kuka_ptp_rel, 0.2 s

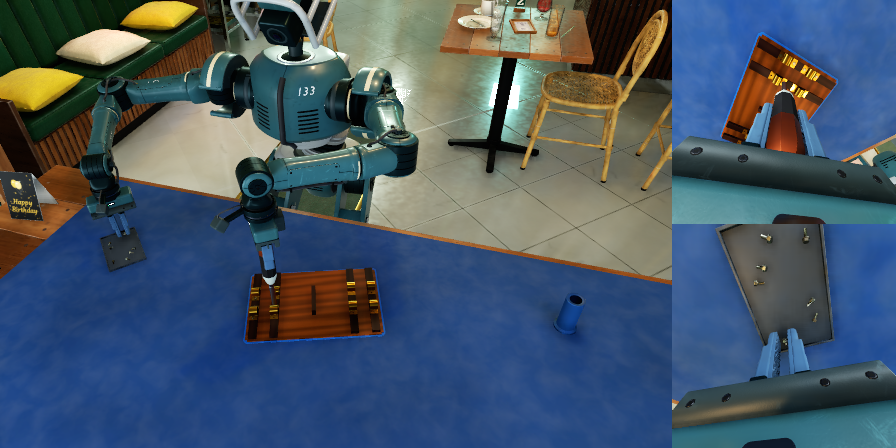R joints 75 76 -87 104 -96 78 -17, 415 -395 784, 2 3 -100, 71 -71 0, 12. L joints 98 25 -91 78 -83 95 0, 532 116 930, 0 0 -100, -80 -60 0, 30. Torso joints 295. Base. Camera 1201 518 1663, -72 -26 -64, -32 95 -3

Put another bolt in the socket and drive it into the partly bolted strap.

L: PTP_REL {A1 -0.12, A2 0.02, A3 -0.06, A4 0.04, A5 -0.09, A6 -0.13, A7 0.01}
L: GRIP(0.0)
